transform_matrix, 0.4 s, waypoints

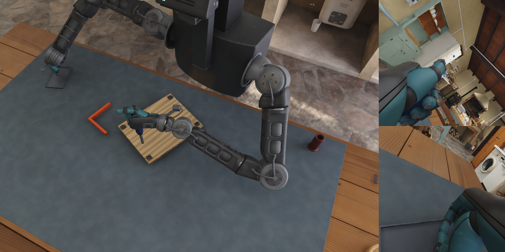R 285 -799 23, -1 -3 -100, -19 -98 3, 0, tips 18 39 106, 20 51 108, 7 44 67, -10 41 60. L 364 -146 347, -24 -97 8, -97 24 -7, 0, tips 55 -100 78, 22 -33 63, 5 -31 64, -11 -29 62. Base. Camera 742 409 1172, -44 -32 -84, -59 81 0
right matrix: 0.982 -0.187 -0.005 0.285 -0.187 -0.982 -0.033 -0.799 0.001 0.034 -0.999 0.023; gripper: 0.000; thumb: 0.018 0.039 0.106; index: 0.020 0.051 0.108; middle: 0.007 0.044 0.067; ring: -0.010 0.041 0.060
left matrix: -0.050 -0.969 -0.243 0.364 0.097 0.237 -0.967 -0.146 0.994 -0.072 0.082 0.347; gripper: 0.000; thumb: 0.055 -0.100 0.078; index: 0.022 -0.033 0.063; middle: 0.005 -0.031 0.064; ring: -0.011 -0.029 0.062
base: 0.000 0.000 0.000

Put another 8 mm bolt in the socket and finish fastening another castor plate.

right matrix: 0.977 -0.212 -0.012 0.289 -0.212 -0.977 0.006 -0.784 -0.013 -0.003 -1.000 0.024; thumb: 0.019 0.040 0.106; index: 0.020 0.049 0.106
left matrix: -0.052 -0.969 -0.243 0.364 0.091 0.238 -0.967 -0.146 0.994 -0.072 0.076 0.348; index: 0.022 -0.035 0.062; middle: 0.005 -0.034 0.059; ring: -0.011 -0.031 0.060
